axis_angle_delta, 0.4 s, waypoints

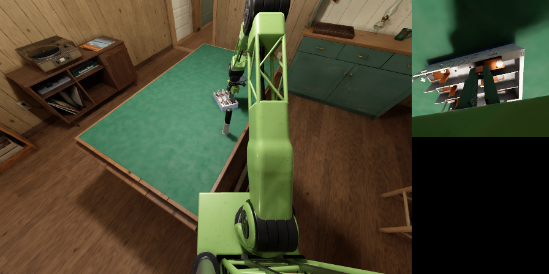R 927 -5 33, 0 -1 -100, -95 -32 0, 13. Base. Head 0 54. Camera 13 195 783, 59 0 -81, 0 -100 0

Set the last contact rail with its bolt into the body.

position: 0.1 -0.1 -0.2; gripper: 0.0
base: 0.0 0.0 0.0
